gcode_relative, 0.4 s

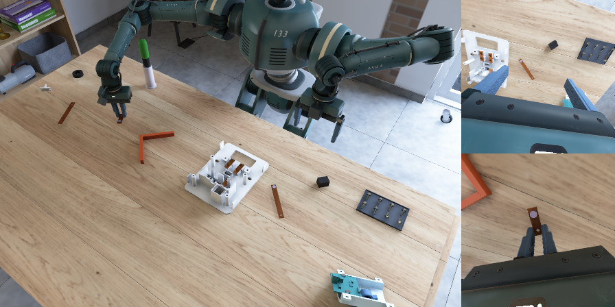R 469 -413 57, -1 1 -100, 57 -82 -1, 15. L 329 311 266, 0 0 -100, 0 100 0, 110. Base. Camera 1105 547 1027, -55 -38 -75, -57 82 0

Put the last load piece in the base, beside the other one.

T1 G91 G1 X0.0 Y0.0 Z0.0 A0.0 B0.0 C0.0 S0.0
M100 (base) 0.3 29.2 -0.1
